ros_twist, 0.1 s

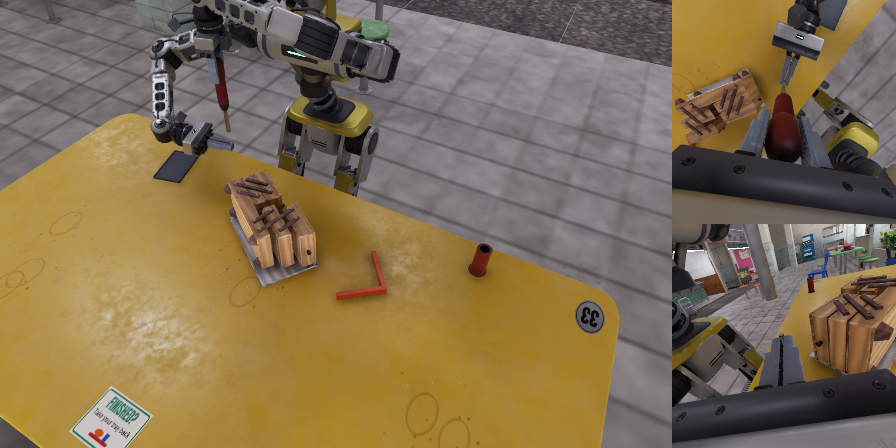R 318 -134 162, -26 96 -12, 97 26 0, 2. L 315 -125 394, 2 -3 -100, -94 -34 -1, 34. Base. Camera 1148 668 1008, -60 -32 -73, -47 88 0

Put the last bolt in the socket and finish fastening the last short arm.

right_twist: {linear: {x: 0.000, y: 0.000, z: 0.000}, angular: {x: 0.00, y: 0.00, z: 0.00}}
right_gripper: {position: 0.000}
left_twist: {linear: {x: 0.001, y: -0.006, z: -0.074}, angular: {x: 0.00, y: 0.00, z: 0.00}}
left_gripper: {position: 0.000}
cmd_vel: {linear: {x: 0.000, y: 0.000}, angular: {z: 0.00}}
